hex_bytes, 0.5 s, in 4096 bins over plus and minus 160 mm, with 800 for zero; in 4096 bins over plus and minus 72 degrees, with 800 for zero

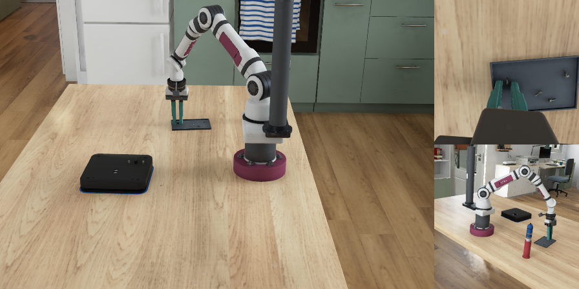R -140 875 2179, 0 99 12, 100 1 -6, 13. Camera 893, 0 41 91, 100 -1 0

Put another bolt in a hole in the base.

7FF7FF81B800800800FED
